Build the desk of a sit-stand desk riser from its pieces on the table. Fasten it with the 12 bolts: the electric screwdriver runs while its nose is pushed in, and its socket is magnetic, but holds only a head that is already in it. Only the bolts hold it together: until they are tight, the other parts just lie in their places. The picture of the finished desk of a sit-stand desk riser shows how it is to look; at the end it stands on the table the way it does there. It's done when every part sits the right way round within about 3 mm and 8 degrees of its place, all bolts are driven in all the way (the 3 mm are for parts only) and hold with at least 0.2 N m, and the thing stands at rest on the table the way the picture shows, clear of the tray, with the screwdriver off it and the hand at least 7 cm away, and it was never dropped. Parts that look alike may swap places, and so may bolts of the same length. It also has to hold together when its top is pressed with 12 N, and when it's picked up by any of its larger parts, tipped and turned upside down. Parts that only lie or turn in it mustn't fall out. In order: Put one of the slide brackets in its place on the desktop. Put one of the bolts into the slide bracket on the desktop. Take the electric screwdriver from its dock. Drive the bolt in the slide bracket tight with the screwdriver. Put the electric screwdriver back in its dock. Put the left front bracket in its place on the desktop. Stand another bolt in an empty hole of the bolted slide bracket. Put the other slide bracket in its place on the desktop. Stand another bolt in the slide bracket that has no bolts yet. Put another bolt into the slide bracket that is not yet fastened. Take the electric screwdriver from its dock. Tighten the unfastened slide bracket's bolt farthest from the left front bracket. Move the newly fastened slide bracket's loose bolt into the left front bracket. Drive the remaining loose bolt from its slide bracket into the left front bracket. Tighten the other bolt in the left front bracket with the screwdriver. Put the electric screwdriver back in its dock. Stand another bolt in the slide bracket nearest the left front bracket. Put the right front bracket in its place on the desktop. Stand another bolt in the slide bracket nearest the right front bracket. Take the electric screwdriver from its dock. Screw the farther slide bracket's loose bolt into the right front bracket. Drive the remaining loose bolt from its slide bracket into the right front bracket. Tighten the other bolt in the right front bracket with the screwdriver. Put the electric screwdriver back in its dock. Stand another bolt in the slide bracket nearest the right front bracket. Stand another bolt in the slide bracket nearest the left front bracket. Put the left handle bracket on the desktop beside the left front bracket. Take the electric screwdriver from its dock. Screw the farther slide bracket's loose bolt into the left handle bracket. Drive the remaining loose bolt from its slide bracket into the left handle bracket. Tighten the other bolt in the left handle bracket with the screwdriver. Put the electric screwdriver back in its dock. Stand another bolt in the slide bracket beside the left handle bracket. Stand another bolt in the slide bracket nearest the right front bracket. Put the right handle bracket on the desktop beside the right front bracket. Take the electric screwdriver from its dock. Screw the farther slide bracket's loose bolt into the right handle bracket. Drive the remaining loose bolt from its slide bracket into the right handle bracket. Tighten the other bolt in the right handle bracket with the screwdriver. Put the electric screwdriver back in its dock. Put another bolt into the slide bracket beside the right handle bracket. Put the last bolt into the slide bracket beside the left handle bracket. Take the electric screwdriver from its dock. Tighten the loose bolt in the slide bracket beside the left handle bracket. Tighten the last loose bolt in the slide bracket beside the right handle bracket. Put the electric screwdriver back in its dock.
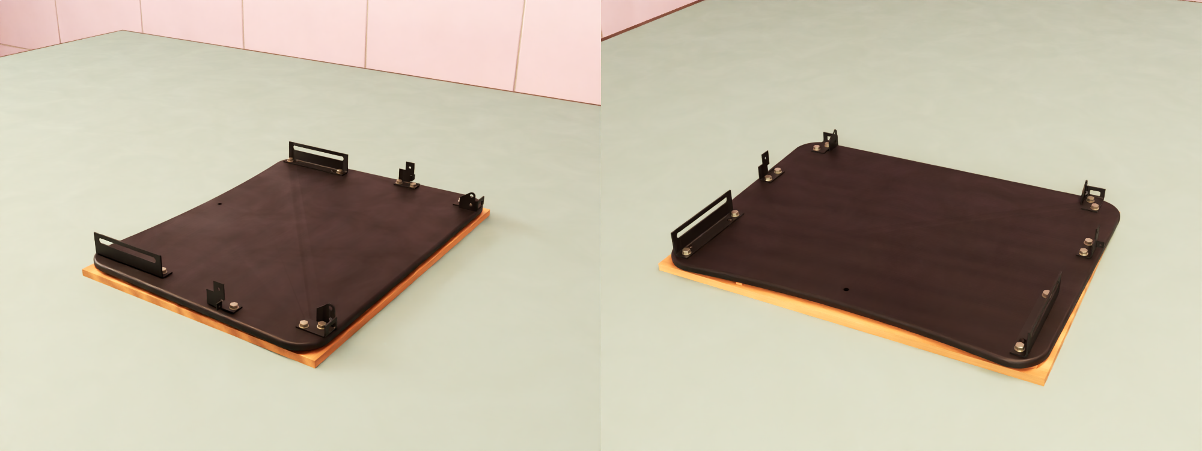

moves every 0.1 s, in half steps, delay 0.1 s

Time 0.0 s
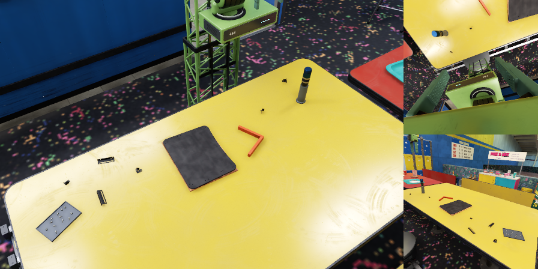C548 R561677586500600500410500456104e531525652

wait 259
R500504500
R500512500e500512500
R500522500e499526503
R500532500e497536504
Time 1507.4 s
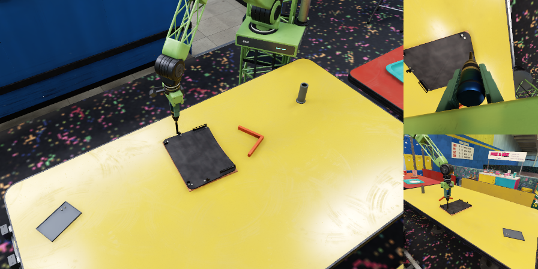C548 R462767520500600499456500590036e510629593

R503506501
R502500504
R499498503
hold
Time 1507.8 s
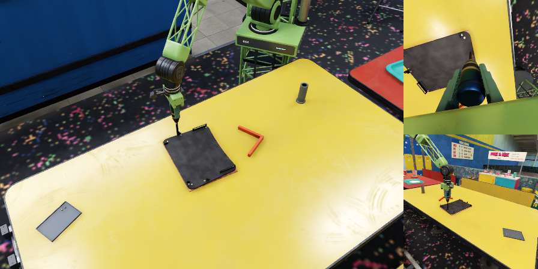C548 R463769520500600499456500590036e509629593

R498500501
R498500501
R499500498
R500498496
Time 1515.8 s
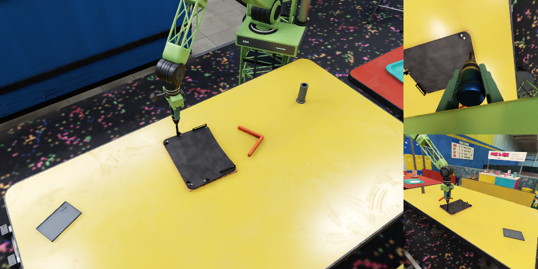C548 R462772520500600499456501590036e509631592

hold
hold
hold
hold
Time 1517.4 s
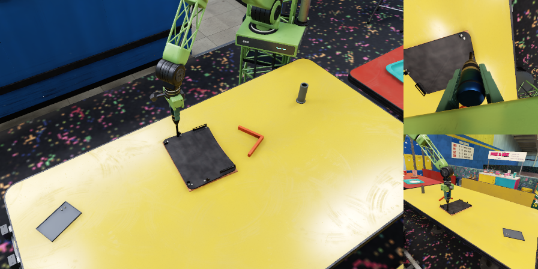C548 R462772520500600499456501590036e509631591

hold
hold
hold
R500504500
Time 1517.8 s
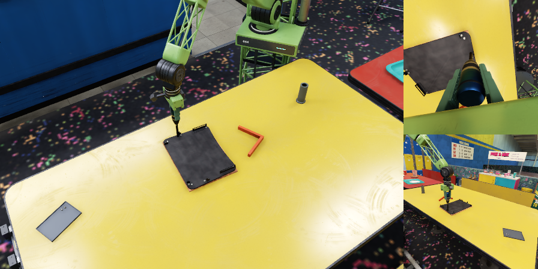C548 R462772520500600499456501590036e509631591

R500502500
R500500500
R500500500
hold
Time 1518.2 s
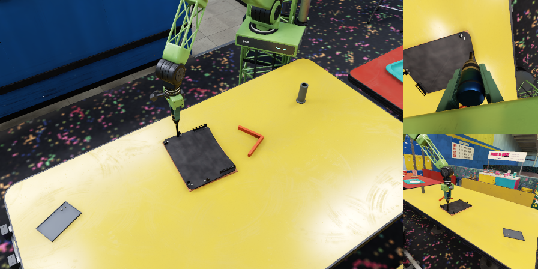C548 R462772520500600499456501590036e509631592

hold
hold
hold
hold
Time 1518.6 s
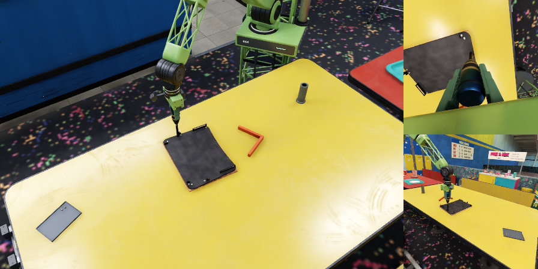C548 R462772520500600499456501590036e509631592

hold
hold
hold
hold
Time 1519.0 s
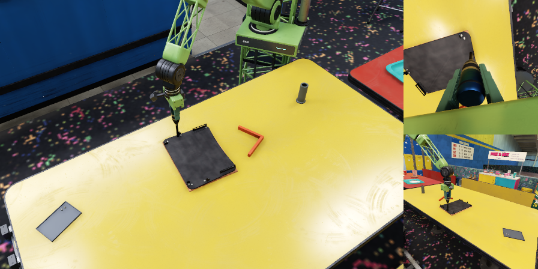C548 R462772520500600499456501590036e509631592

hold
hold
hold
hold
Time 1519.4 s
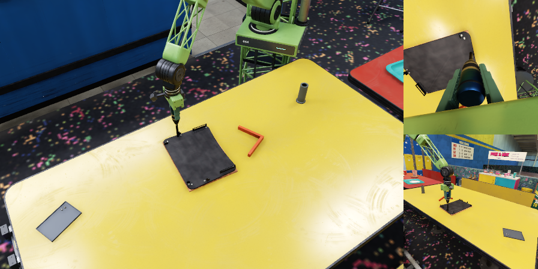C548 R462772520500600499456501590036e509631592

hold
hold
hold
hold
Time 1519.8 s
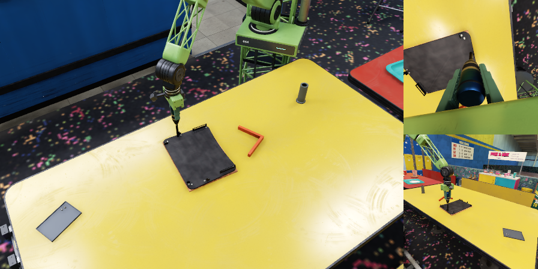C548 R462772520500600499456501590036e509631592

hold
hold
hold
hold
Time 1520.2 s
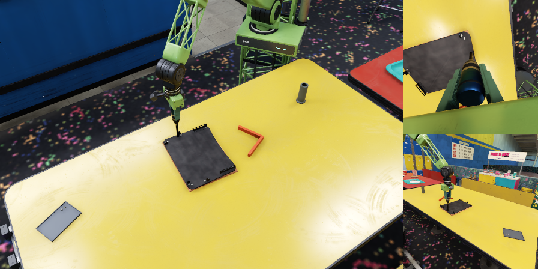C548 R462772520500600499456501590036e509631592

hold
hold
hold
hold
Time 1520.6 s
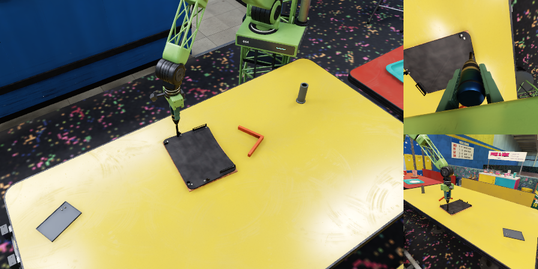C548 R462772520500600499456501590036e509631592

hold
hold
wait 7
R497504499
hold
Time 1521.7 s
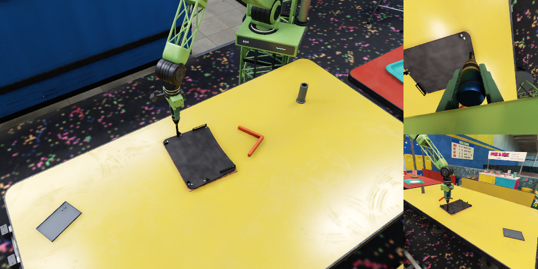C548 R462772520500600499456500590036e509631592

R495504498500500500500
R494502496499500498500
R491502495501500497500
R491502495501500497500
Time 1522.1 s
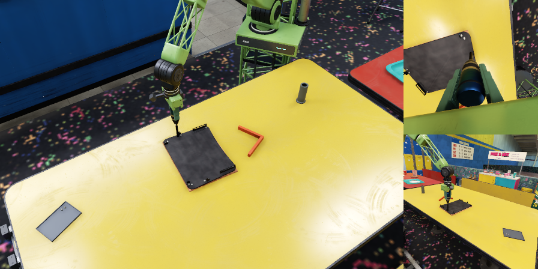C548 R462772519502600500456501590036e508632591

R491502495502500499500
R489504496501500497500
R487504495501500497500
R486502493501502497500
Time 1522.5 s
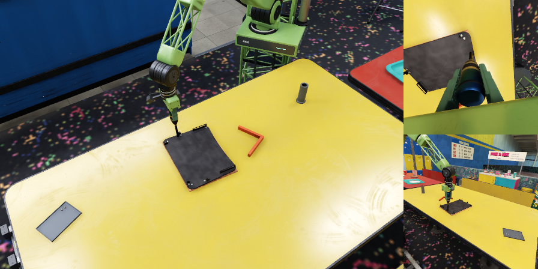C548 R460772519507600502455501590036e505635590

R486502493504502498500
R486502493503500496500
R487502495502500495500
R486504493502500495500
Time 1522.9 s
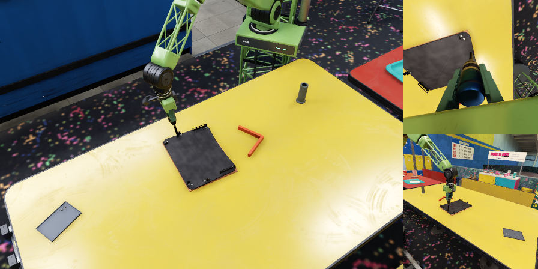C548 R458772518513599505456501590036e502638589

R488504493505500496500
R488506493504500494500
R488506493504500494500
R488506493504500494500
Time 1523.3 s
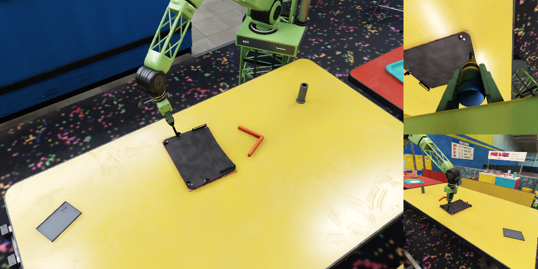C548 R456772517520598508456501590036e498643587

R490506494504500494500
R490506494502500495500
R491506495502500495500
R491506495502500495500
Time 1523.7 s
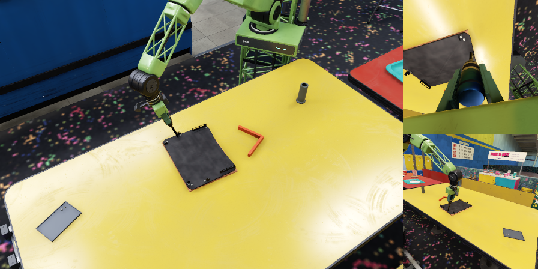C548 R454773516526596512456501590036e494649585

R491504495502500495500
R494504496503500496500
R496504497501500497500
R496504497501500497500
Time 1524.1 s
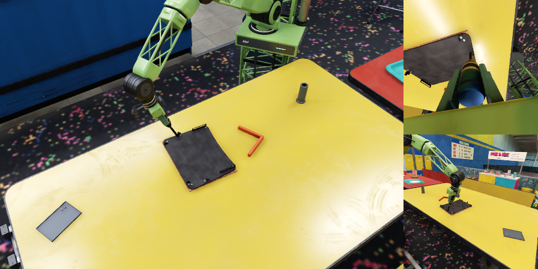C548 R452773515532594515456501590036e491654584

R496504497503500496500
R497504499501500497500
R500502500499500498500
hold
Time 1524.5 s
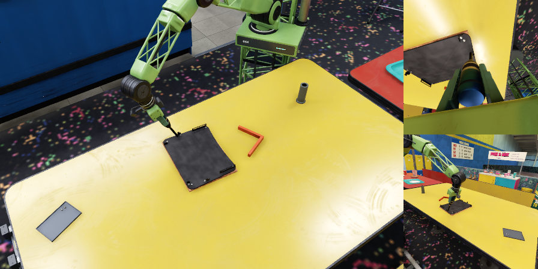C548 R451774514534593516456501590036e489657583

hold
hold
R501500502
R500496500
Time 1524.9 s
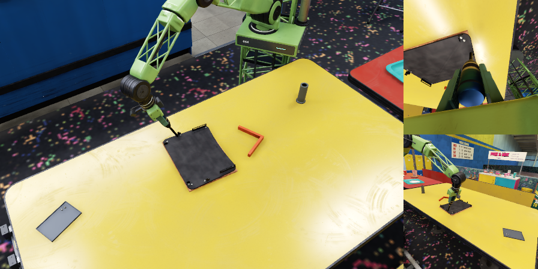C548 R451774514534593516456501590036e489657583

R501494497502500499500
R500490496
R502490495
R501490493
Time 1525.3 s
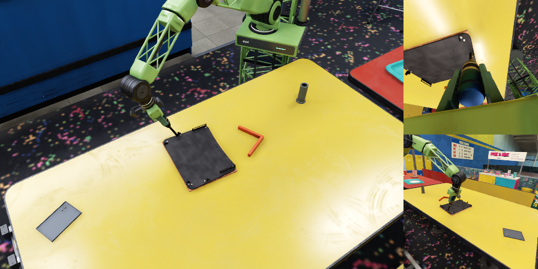C548 R451773514535592517456500590036e490657583

R501494493
hold
hold
hold
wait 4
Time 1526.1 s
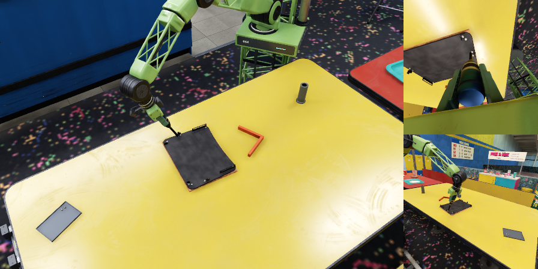C548 R451772513535592516456501590036e490657582

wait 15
R500496500
R497488499
R496476497
R504462503496500506500
R513452509492500515500
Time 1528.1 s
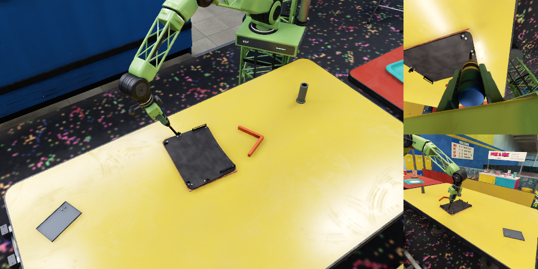C548 R451769513534593516456501590036e490656583

R526450517488500521500
R534458519485500525500
R536472520486498527500
R536484520487498528500
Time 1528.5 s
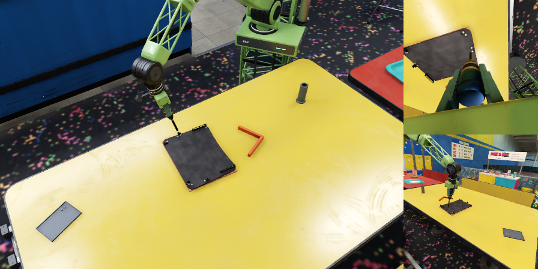C548 R457760516518598507456502590036e500639590

R535502519490500525500
R531508518492500520500
R521514512494500512500
R512516507498500505500
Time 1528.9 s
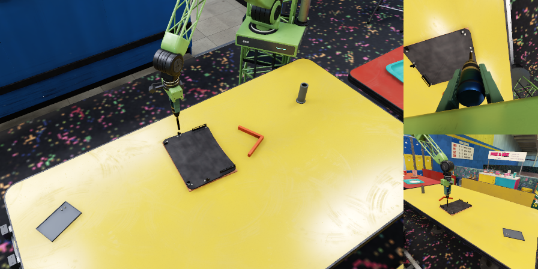C548 R464761520502600500455501589036e511626595

R504510503
R501502502501500502500
hold
hold
